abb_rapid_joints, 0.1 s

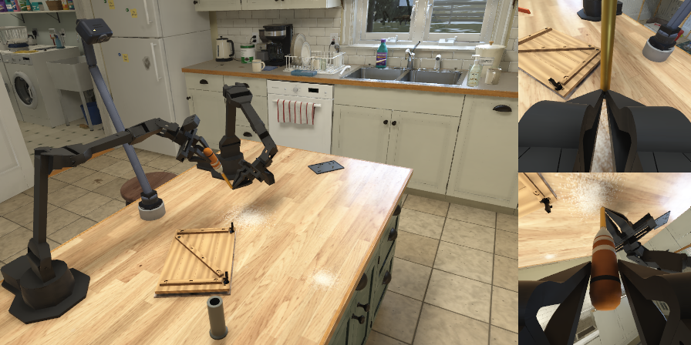R joints 79 17 72 -40 55 77, 273 65 276, 62 48 -62, -38 88 30, 31. L joints 29 14 108 59 73 63, 314 140 130, -41 -71 -57, -87 49 1, 2. Camera 1051 -849 784, -48 76 -44, 86 51 -5
T_ROB_R: MoveAbsJ [78.9,17.4,71.6,-39.6,54.7,76.5], vmax, fine, tool0;
T_ROB_R: g_MoveTo 31.0;
T_ROB_L: MoveAbsJ [28.7,14.0,108.0,59.2,73.3,62.6], vmax, fine, tool0;
T_ROB_L: g_MoveTo 1.8;

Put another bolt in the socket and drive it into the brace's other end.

T_ROB_R: MoveAbsJ [77.8,15.1,75.5,-38.4,49.0,69.2], vmax, fine, tool0;
T_ROB_R: g_MoveTo 26.6;
T_ROB_L: g_MoveTo 0.0;
